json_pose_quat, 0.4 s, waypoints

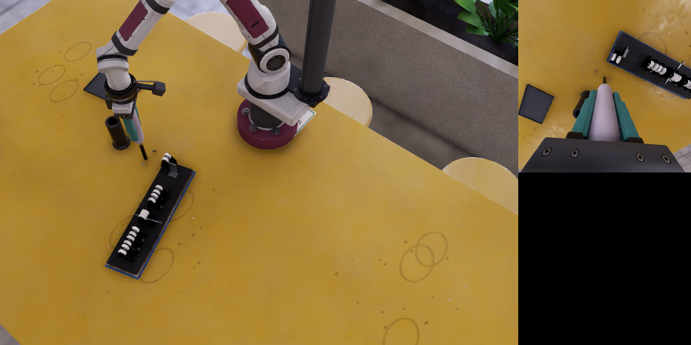R 299 -182 901, 1 -2 -100, 80 59 -1, 29. Camera 673 495 1875, -41 -32 -85, -62 79 0
{"arm": {"position": [0.299, -0.182, 0.901], "rotation": [0.008, 0.450, 0.893, -0.008], "gripper": 0.029}}

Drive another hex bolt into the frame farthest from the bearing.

{"arm": {"position": [0.302, -0.194, 0.911], "rotation": [0.007, 0.599, 0.801, -0.008], "gripper": 0.000}}
